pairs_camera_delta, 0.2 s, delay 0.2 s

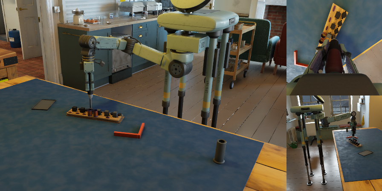R -296 -51 1557, -3 93 37, -18 -37 91, 30. Base. Camera 707, 2 -93 -37

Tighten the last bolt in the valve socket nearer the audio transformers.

position x=+0 y=+6 z=+1 rotation rx=+0.0 ry=+0.1 rz=-0.3 grip=-30 | base forward=+0 left=+0 turn_left=+0.0
